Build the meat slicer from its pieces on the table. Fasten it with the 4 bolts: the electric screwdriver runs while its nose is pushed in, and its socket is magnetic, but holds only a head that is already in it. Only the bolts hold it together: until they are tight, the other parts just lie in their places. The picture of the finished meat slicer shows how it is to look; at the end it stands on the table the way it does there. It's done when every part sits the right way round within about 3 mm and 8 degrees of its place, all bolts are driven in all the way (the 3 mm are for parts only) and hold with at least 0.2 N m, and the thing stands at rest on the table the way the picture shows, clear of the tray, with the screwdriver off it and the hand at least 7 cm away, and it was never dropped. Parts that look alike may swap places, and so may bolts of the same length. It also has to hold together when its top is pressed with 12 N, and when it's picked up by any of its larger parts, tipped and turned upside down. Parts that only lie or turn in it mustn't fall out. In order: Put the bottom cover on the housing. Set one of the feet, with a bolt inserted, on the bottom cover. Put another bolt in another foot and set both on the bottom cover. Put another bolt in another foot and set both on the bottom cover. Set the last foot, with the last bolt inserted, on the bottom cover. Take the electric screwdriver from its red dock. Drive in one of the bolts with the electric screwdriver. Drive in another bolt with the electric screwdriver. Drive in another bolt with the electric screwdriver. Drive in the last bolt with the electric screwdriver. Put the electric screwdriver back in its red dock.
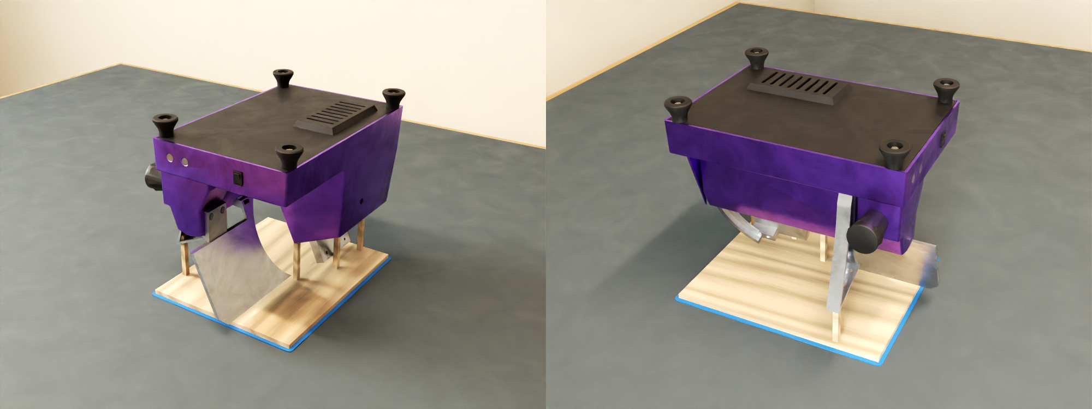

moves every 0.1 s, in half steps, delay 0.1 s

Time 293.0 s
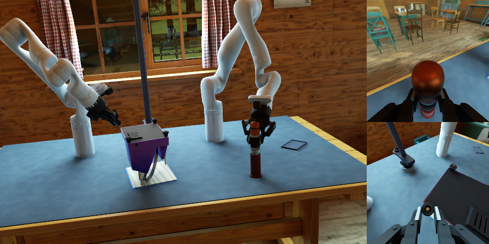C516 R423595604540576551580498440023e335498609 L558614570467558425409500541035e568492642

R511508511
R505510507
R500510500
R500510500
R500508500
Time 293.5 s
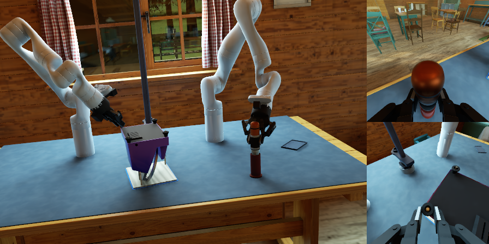C516 R426597607540576551580499440023e337498608 L558614570467558425409500541035e568492642

R500506502
R500504500
hold
hold
hold
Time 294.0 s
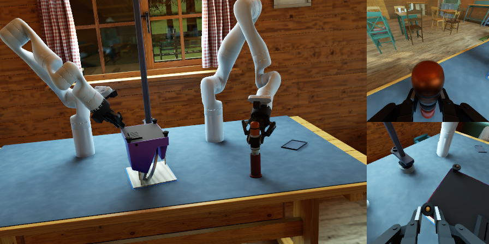C516 R426599607540576551580499440023e337499607 L558614570467558425409500541035e568492642

hold
hold
hold
hold
hold
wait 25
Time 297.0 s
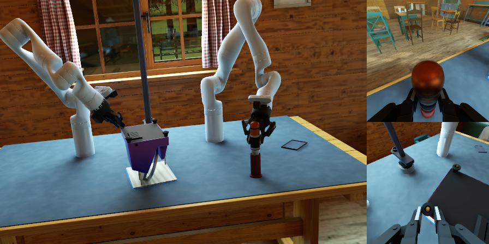C516 R426599607540576551580499440023e337499607 L558614570467558425409500541035e568492642

hold
hold
hold
hold
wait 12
R500502500500500500514
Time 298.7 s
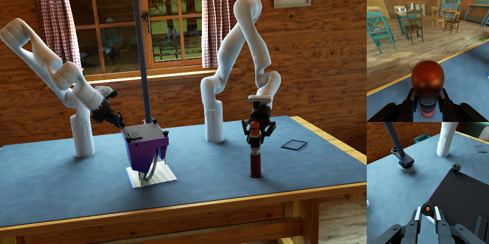C516 R426599607540576551580499440023e337499607 L558614570467558425409500541035e568492642

R500502500500500500510 L502498500
L502494500
R498496498 L502486502
R495490495 L502474502
R491482489 L500462502
